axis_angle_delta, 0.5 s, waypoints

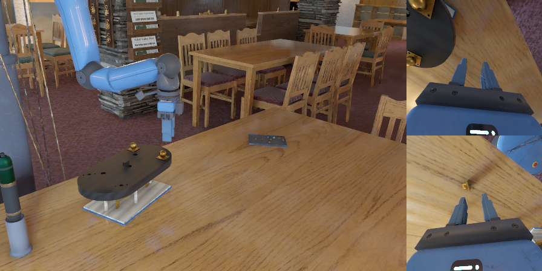R 452 -378 95, -6 6 -100, -65 76 8, 35. L 444 340 118, 1 -1 -100, -64 77 -1, 34. Base. Camera 1306 -345 573, -66 65 -38, 69 72 3

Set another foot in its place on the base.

right position: 0.5 -1.6 -1.0; rotation: 0.11 -0.05 0.99 35.7; gripper: 3.9
left position: 0.0 0.0 0.0
base: 0.0 0.0 0.0
